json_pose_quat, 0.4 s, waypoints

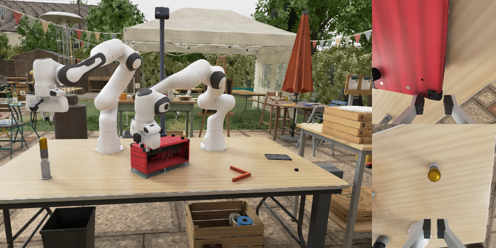R 450 -581 1051, 0 1 -100, -24 -97 0, 9. L 544 -114 923, -24 -2 -97, 78 59 -20, 29. Camera 1767 -81 1281, -97 14 -19, 13 99 2
{"right": {"position": [0.450, -0.581, 1.051], "rotation": [0.002, -0.993, 0.119, 0.002], "gripper": 0.009}, "left": {"position": [0.544, -0.114, 0.923], "rotation": [0.104, -0.447, -0.886, 0.063], "gripper": 0.029}}

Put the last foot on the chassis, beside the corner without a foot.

{"right": {"gripper": 0.010}, "left": {"position": [0.544, -0.114, 0.928]}}
